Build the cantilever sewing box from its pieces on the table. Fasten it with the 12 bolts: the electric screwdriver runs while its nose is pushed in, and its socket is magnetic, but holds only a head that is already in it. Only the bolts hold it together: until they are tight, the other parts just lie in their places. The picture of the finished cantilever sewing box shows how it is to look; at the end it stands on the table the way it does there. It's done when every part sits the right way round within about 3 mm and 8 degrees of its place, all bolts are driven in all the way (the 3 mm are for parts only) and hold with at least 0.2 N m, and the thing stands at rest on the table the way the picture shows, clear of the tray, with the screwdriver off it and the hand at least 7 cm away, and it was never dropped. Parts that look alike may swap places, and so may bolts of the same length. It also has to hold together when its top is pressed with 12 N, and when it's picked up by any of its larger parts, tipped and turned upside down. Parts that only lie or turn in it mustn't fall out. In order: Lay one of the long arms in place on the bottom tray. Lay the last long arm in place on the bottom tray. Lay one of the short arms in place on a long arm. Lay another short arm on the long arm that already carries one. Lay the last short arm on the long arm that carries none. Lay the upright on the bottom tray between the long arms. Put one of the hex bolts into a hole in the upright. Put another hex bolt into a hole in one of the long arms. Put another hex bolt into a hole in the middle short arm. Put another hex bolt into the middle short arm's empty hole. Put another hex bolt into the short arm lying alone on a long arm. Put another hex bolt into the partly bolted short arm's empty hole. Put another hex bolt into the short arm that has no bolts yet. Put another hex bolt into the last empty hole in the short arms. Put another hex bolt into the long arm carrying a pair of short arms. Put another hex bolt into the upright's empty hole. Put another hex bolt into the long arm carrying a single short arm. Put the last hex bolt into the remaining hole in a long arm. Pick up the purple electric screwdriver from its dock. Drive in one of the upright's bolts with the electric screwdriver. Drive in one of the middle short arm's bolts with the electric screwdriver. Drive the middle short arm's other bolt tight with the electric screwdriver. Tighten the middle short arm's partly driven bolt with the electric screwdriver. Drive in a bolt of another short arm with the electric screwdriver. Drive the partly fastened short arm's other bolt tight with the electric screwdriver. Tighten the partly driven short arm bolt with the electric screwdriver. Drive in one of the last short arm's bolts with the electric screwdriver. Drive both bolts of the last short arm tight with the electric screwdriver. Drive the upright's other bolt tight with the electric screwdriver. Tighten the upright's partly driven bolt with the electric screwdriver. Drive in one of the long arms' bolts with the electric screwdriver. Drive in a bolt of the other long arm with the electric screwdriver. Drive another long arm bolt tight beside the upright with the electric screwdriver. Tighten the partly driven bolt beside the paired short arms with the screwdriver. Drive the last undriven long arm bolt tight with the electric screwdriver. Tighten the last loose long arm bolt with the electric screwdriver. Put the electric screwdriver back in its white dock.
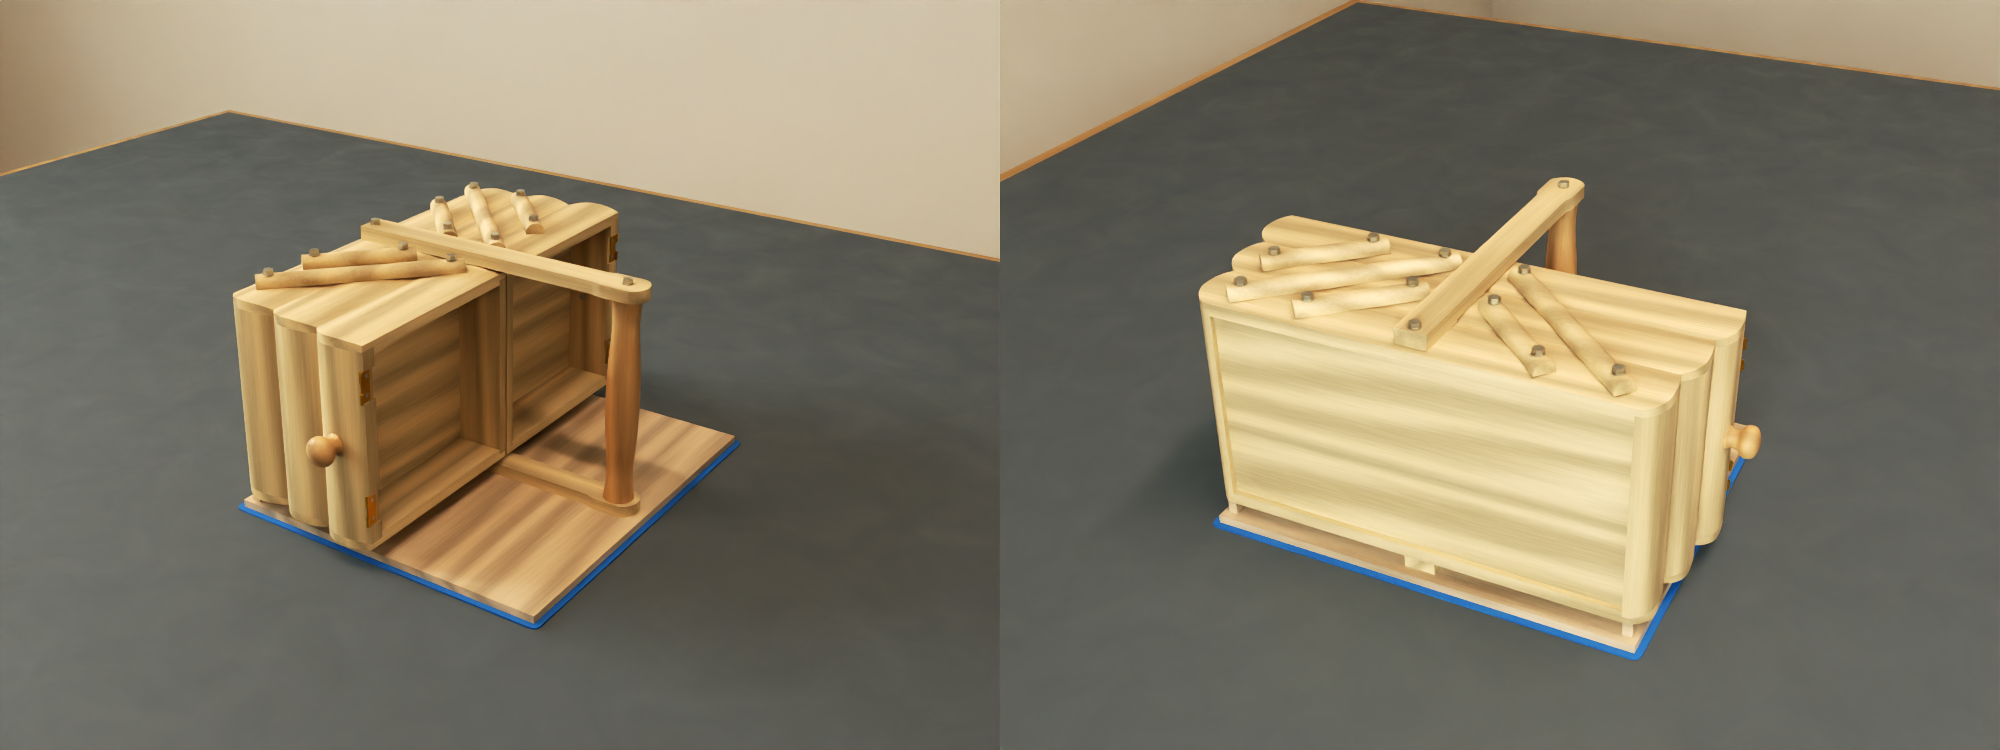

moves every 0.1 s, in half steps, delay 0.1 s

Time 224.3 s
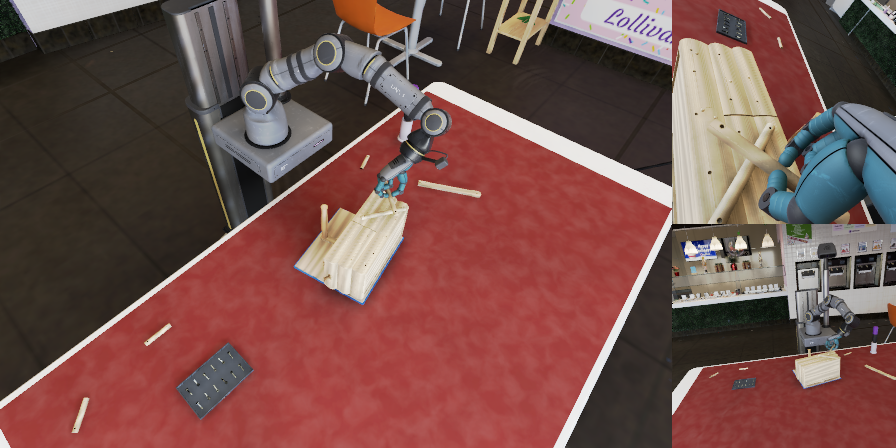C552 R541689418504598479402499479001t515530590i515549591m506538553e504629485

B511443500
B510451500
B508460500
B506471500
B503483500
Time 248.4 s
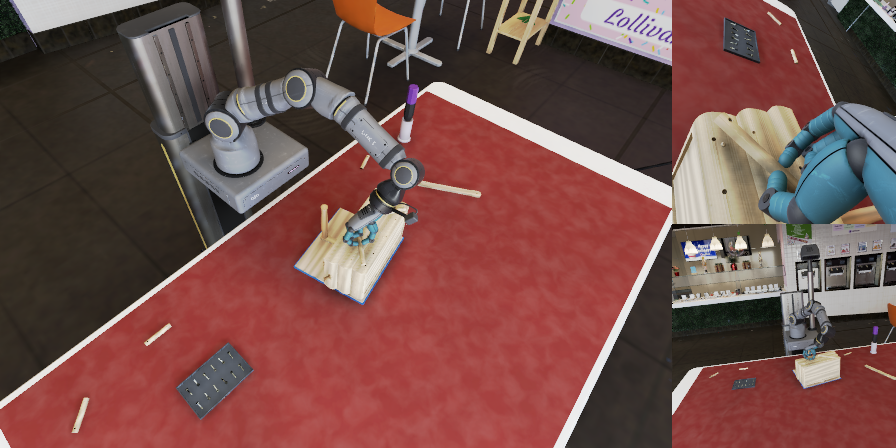C552 R523697389503598483402500482001t515530590i515549591m506537553e489633455

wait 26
R499498498500496500500
R499496498500486500500
R500492498500472500500
R500490500500458500500
R498488500500446500500
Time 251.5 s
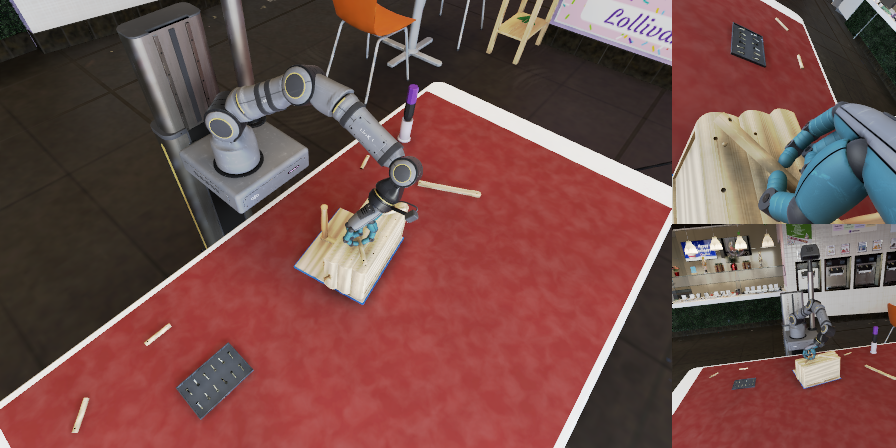C552 R523697389505598483403500475001t515530590i515549591m506537553e488631456

R496488499500440500500i501495497
R496488499502438500500
R498490500502436500500
R499492498500436500500
R499492498500436500500
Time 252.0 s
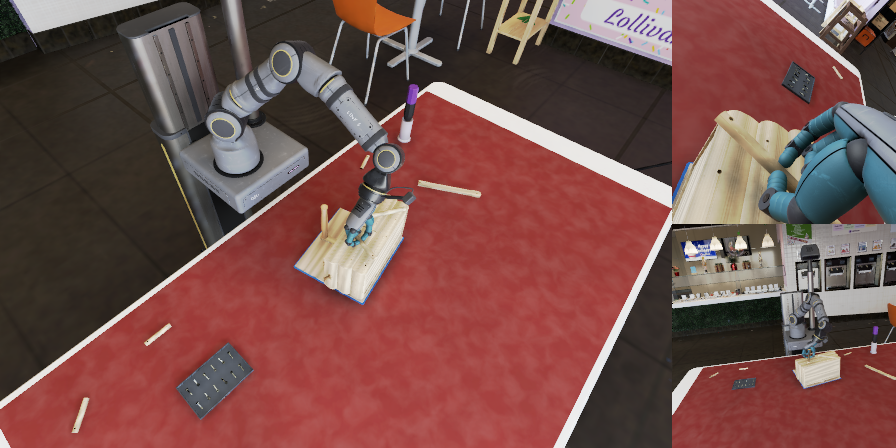C552 R523694389511599488424500435001t515530590i515549591m506537553e481620463

R499492498500438500500
R499492498500440500500
R499492498500444500500
R499494498500450500500
R499494498500454500500
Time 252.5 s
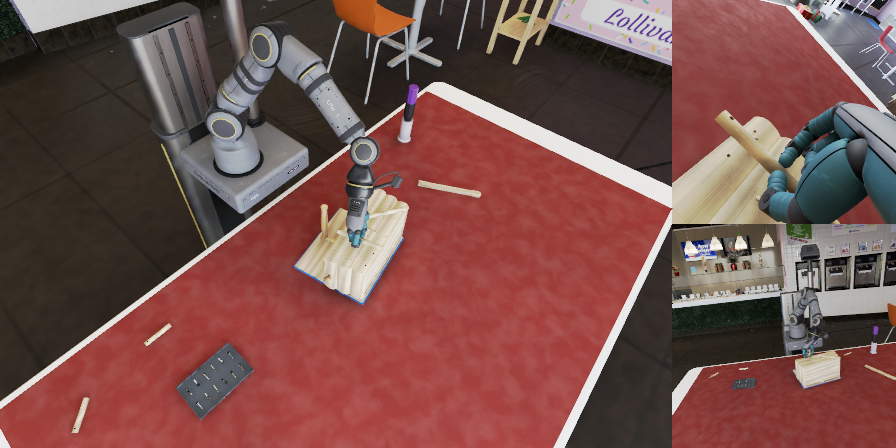C552 R523693389515599494464500407001t515530590i515549591m506537553e471611464

R499494498500458500500
R499494498500462500500
R500496498500464500500
R499496498500468500500
R499496498500470500500
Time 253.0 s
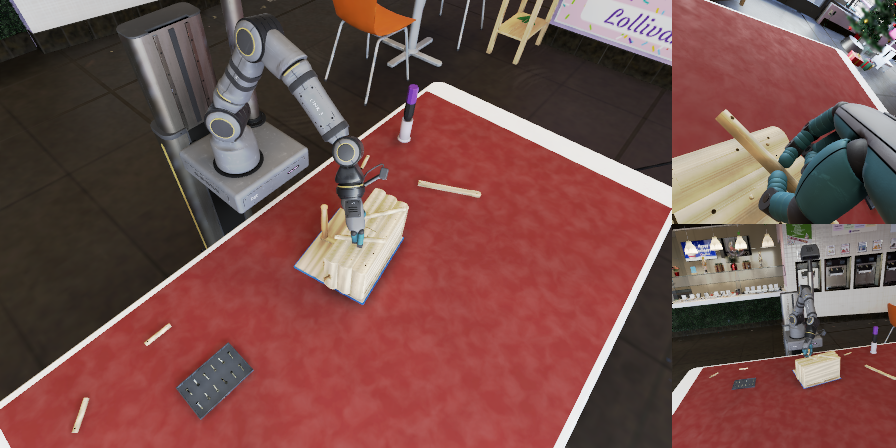C552 R523692389515599500496500400000t515530590i515549591m506537553e464607463

R499496498500472500500
R499496498500472500500
R499498498500474500500
R499496498500476500500
R500496500500478498500
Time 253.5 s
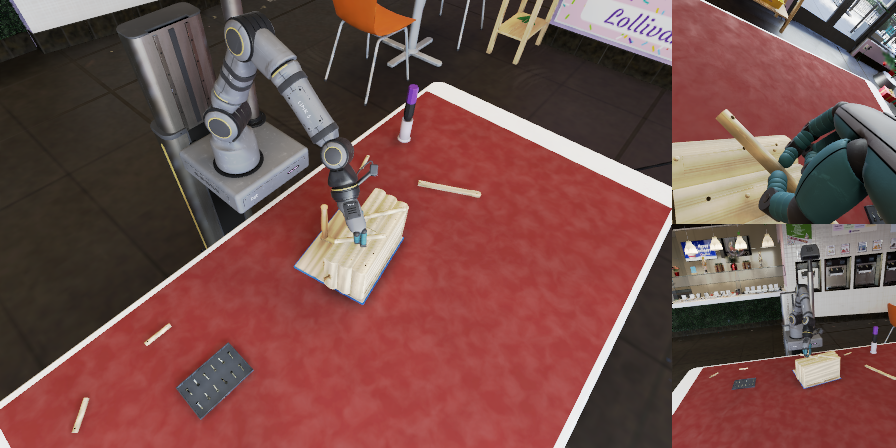C552 R522691389515599503519500402000t515530590i516549591m506537553e460605460

R500496500502478499500
R500498500502478500500
R500498498500478500500
R500500498500478500500
R500500498500480500500
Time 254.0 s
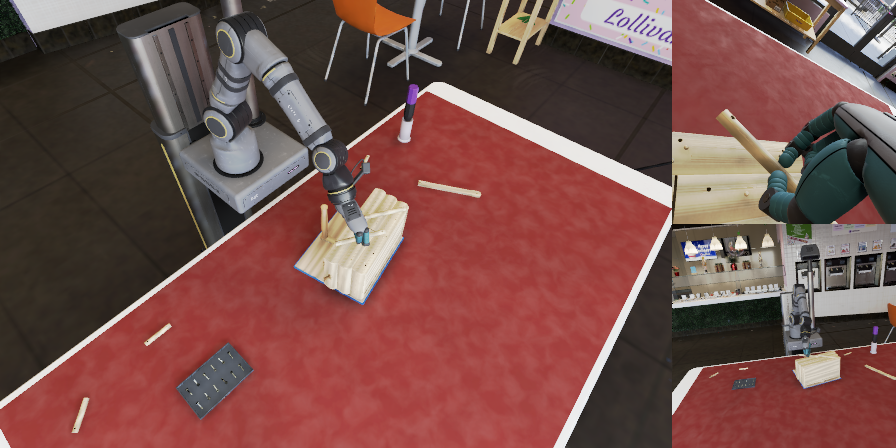C552 R523691390514599506536501407000t515530590i516549591m506537553e456605458

R500498498500480500500
R500498500500480500500
R499498498500480500500
R499498498500480500500
R499498498500480500500
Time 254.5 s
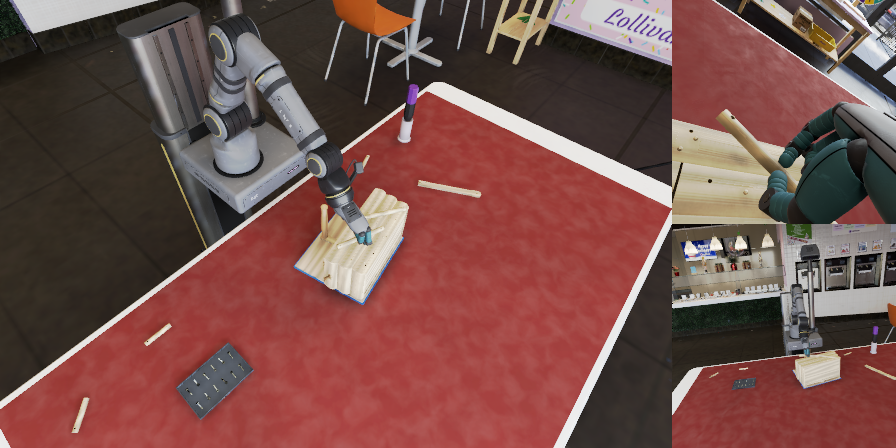C552 R523691390513599508550500414000t515530590i516549591m506537553e453604454

R500498500500480498500
R500498500500480500500
R500498498500480500500
R500498498502480500500
R500496498502480500500
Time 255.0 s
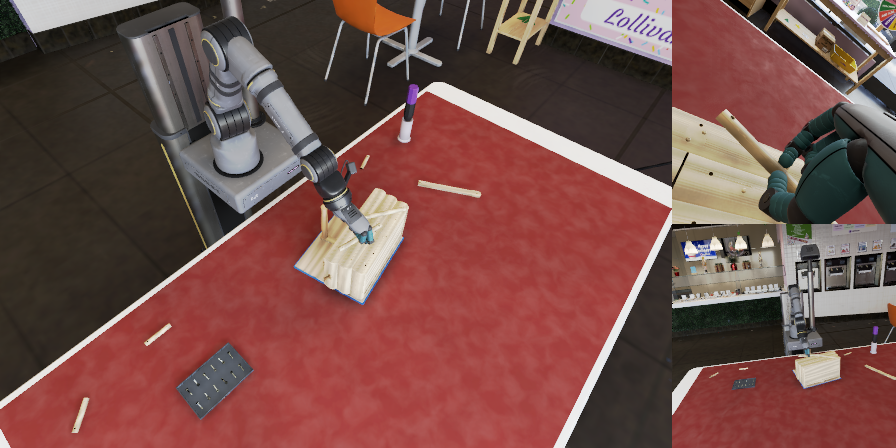C552 R522690389511599509563500423000t515530590i516549591m506537553e450605450

R500496498500480500500
R500496498500480500500
R500498498500480498500
R500498498500478498500
R500498498500478498500
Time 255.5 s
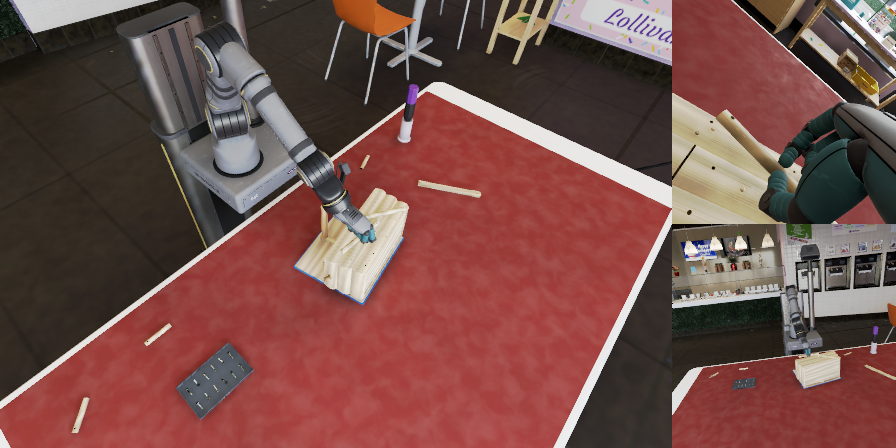C552 R523690389509599512575501434000t515530590i516549591m506537553e447606446

R500498498500476500500i501495498
R500498498500476500500
R502498499500476500500
R502500500500474500500
R500498500500472500500
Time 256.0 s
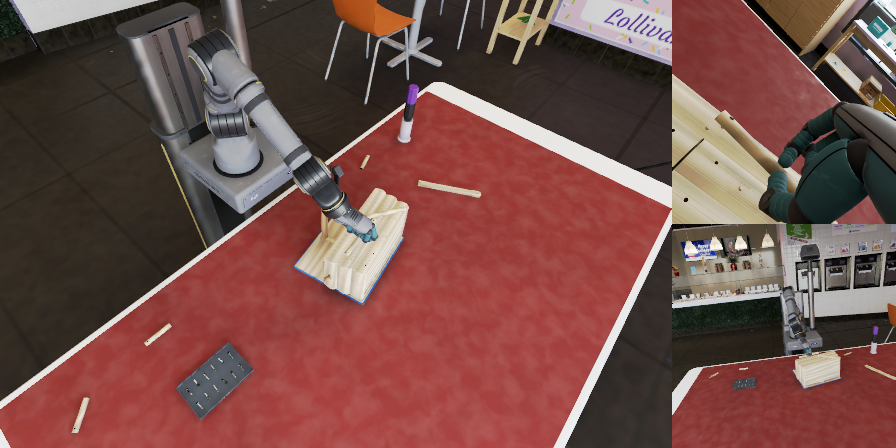C552 R523689389508599513586500449000t515530590i516548591m506537553e444607442

R498498500500470500500
R500498500500470500500
R500500498500466500500t500505498
R500498498500464500500
R500498498500458500500
